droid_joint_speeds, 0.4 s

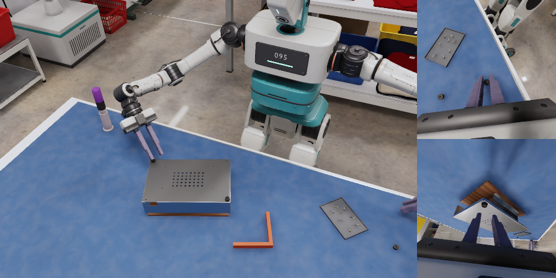R joints 40 45 -14 75 -94 88 -59, 575 -307 131, 30 64 -70, -91 42 -1, 30. L joints 81 82 -105 57 -54 90 -130, 327 560 43, -11 -51 -85, -99 17 3, 16. Torso joints 316. Base. Camera 1268 360 1111, -61 -38 -70, -49 87 -5

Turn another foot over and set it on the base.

[-0.20, -0.06, 0.00, 0.59, 0.09, -0.04, 0.29, 0.79, 0.07, -0.08, -0.01, 0.30, 0.29, 0.07, 0.88, 0.91, 0.000, 0.000, 0.000, 0.000]
